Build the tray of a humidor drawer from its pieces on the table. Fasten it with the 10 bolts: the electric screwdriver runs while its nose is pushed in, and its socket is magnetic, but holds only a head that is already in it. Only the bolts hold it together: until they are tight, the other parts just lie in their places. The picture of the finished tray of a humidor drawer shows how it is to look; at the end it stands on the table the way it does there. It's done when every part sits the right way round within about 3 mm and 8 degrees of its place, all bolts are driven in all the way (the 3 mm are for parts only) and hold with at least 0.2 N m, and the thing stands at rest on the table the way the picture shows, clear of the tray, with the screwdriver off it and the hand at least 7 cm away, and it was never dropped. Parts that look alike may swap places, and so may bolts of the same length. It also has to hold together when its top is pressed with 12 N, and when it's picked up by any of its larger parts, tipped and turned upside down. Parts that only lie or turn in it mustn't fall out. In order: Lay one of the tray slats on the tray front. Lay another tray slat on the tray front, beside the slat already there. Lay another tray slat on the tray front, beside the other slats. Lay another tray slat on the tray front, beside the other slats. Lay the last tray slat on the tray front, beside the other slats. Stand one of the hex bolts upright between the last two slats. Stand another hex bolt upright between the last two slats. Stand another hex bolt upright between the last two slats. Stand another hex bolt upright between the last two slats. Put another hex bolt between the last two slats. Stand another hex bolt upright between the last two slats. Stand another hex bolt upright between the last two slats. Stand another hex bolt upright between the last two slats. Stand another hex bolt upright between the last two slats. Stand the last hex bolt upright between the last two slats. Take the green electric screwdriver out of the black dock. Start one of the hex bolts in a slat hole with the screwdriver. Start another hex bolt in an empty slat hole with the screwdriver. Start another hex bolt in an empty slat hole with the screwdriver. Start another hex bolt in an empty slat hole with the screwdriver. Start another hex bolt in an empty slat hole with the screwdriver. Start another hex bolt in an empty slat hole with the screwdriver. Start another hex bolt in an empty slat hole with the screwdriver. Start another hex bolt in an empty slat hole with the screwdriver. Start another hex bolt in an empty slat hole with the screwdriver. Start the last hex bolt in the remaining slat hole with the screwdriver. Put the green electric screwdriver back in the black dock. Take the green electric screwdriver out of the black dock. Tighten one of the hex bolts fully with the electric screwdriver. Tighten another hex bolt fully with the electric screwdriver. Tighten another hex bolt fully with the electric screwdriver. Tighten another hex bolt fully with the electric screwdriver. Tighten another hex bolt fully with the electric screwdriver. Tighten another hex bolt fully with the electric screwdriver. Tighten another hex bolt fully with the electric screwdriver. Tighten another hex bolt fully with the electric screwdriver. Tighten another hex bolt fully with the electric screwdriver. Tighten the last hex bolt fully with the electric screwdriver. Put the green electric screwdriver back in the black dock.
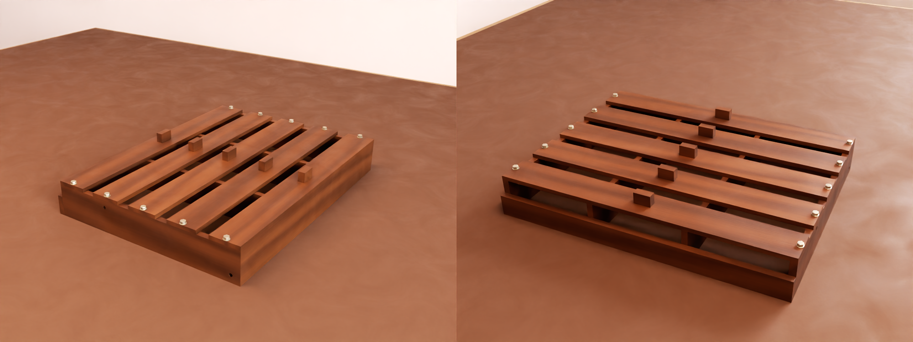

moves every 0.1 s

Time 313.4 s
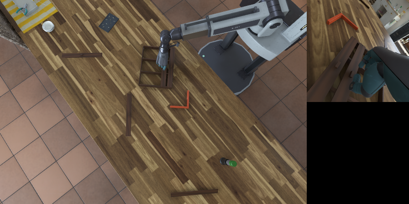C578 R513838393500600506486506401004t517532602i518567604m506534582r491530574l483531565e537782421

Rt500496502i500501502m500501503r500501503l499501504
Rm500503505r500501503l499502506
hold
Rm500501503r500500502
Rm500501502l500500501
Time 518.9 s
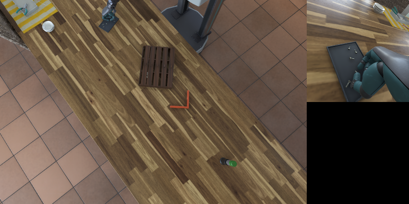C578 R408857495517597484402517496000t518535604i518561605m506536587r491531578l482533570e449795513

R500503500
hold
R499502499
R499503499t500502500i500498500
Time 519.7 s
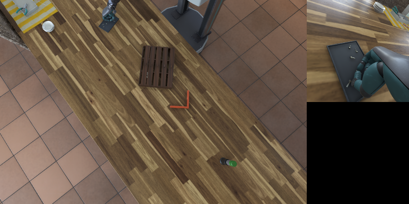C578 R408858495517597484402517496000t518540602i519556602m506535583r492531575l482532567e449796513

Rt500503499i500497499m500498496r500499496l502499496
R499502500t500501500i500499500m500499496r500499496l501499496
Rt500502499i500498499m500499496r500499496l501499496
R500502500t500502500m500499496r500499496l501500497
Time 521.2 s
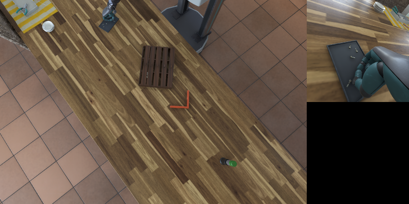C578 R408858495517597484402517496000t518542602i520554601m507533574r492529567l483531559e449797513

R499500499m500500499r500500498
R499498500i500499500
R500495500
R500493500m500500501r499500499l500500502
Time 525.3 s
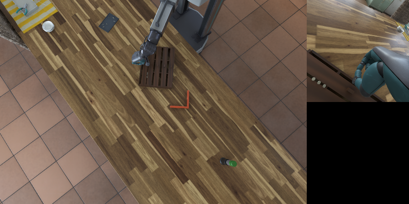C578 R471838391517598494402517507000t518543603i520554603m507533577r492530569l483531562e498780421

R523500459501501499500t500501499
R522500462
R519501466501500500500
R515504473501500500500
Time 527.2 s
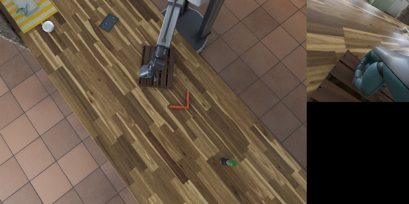C578 R483844371517598496402518508000t518543603i520554603m507533577r492530569l483531562e509785398

R498502497i501497498m500500499r500499498l501500500
R498504493500501500500t500503498m500499497r500499496l501500498
R498505493m500499496
R498505495l501500498
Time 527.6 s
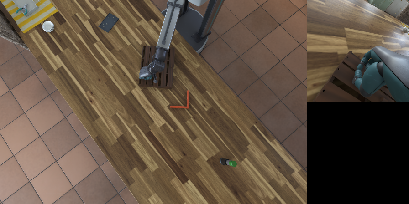C578 R482846369517598496402517509000t518543603i520554602m507533573r492529566l483531559e508786396

R498505498m500500498r499500497
R499504500
Rm500500499
R499500500
R499500500
hold
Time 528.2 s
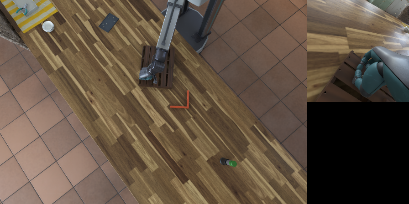C578 R482847369517598496402517509000t518543603i520554602m507533572r492529565l483531558e508788395

Rl501500500
Ri500498499
Rt500501499i500499499r500500499l501500500
Rt500499500i500501500r500500501l500500501
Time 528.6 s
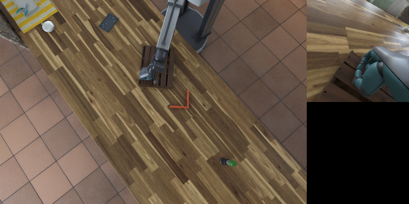C578 R482847369517598496402517509000t518543603i520554602m507533572r492529565l483530558e508788395

Rr500500501
Rt500499500r499500500
Rt500497500i500503501m500501505r500500503l500500503
Rt500497501i499503501m500502509r500500505l500501506
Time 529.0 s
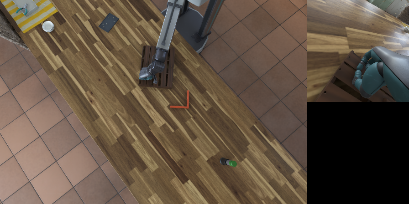C578 R482847369517598496402517509000t518541603i520556603m507533574r492529567l482530560e508788395

Rm500502509r500499506l500501505
Rt500498501m499502508r499502507l500502508
R499498500m499501505
R499497500t500498500i500501500m500501504r500502505l501500504
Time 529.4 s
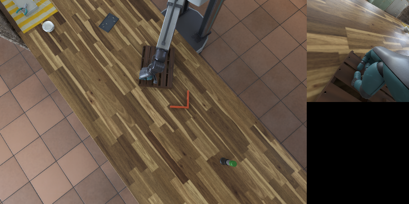C578 R482847368517598496402517509000t518539604i519558603m506535584r491531576l482532568e508788395

R499495502t500497500i500502501m500501503l500500503
R499493504t500499500
R500492506t499498501i499502501l500501502
R500492507
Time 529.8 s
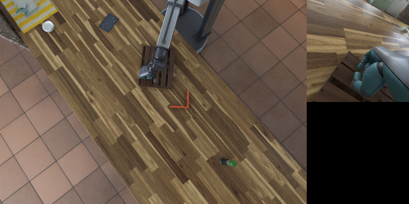C578 R482844370517598496402517509000t517536604i519560604m506536586r492531578l482532570e508785396

R500493507t500498500
R499495505
R499497503
hold
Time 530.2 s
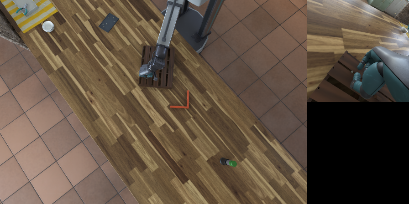C578 R482842372517598496402517509000t518535604i519560604m506536586r492531578l482532570e508783399

hold
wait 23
R497499505500499500500
R494499510500498499500
R488498519499497499500
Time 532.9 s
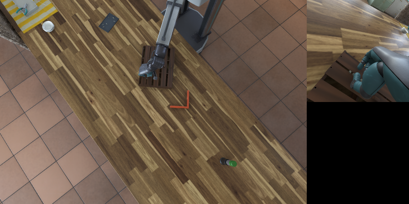C578 R481842374518598496402518508000t518535604i519560604m506536586r492531578l482532570e508783401

R484496527499496499500
R481495535499495500500
R477495541499494500500
R476496545499493499500
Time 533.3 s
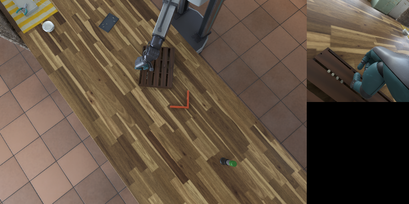C578 R474840388518598496402518500000t518535604i519560605m506536586r492531578l482532570e501781416

R476497546499493499500
R476497547499493499500
R476497547499493499500
R475498546499493499500
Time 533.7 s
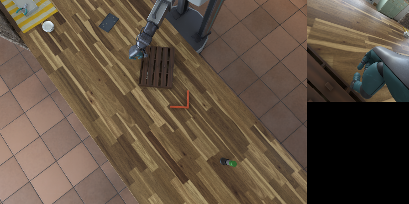C578 R464839408520598496403520489000t518535604i519560605m506536586r492531578l482532570e492780437

R476499545499494499500
R475499545499494499500
R474499547499493499500
R473500546499493499500
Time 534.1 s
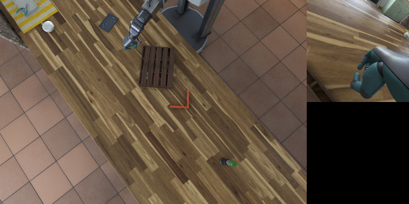C578 R454838427522597496404521479000t518535604i519560605m506536586r492531578l482532570e483779457

R473502545499493499500
R474503544499493499500
R476503544499494499500
R476504545499494499500
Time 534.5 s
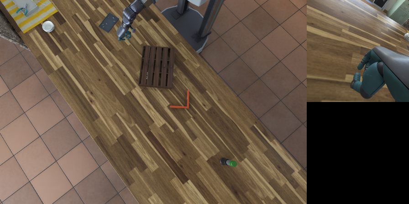C578 R443839446524597497407522469000t518535604i519560605m506536586r492531578l482532570e474779475

R476505546500493499500
R475506547500493499500
R474506547499493499500
R474507545499493499500
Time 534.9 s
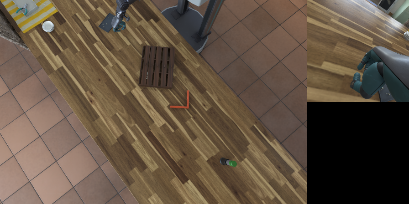C578 R433841466526596498412523460000t518535604i519560605m506536586r492531578l482532570e464781493

R475507544500493499500
R476508544500493499500
R476510545500493499500
R475510545500494499500
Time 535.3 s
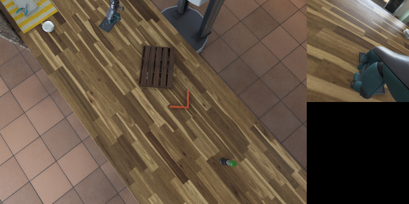C578 R422845485528596499417524450000t518535604i519560605m506536586r492531578l482532570e453784510

R475509543500494499500
R478510537500494499500
R483514529500495499500
R490515517501497499500
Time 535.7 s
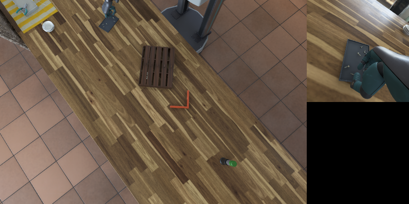C578 R413850501529596501422525443000t518535604i519560605m506536586r492531578l482532570e442789523

R496513506
R499508500
hold
R499501499
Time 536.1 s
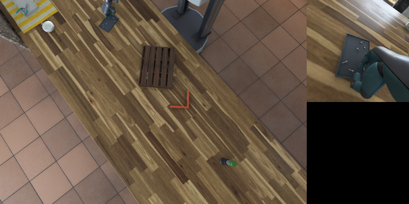C578 R412853503530595502422526443000t518535604i519560605m506536586r492531578l482532570e440792524

hold
hold
hold
hold
hold
hold
R500500500
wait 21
R500501498
R502502495
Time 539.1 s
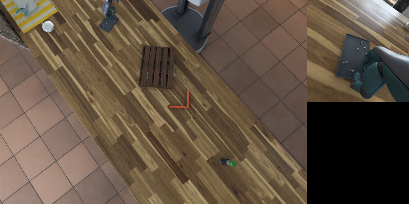C578 R412854503530595502422526443000t518535604i519560605m506536586r492531578l482532570e441792524

R504503493
R506504493500499500500
R505506495
R503507497
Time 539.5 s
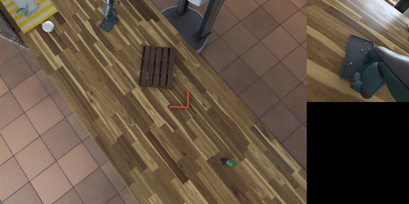C578 R415855500530595503423526442000t518535604i519560605m506536586r492531578l482532570e442793522

R500505498
hold
hold
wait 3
R500501500
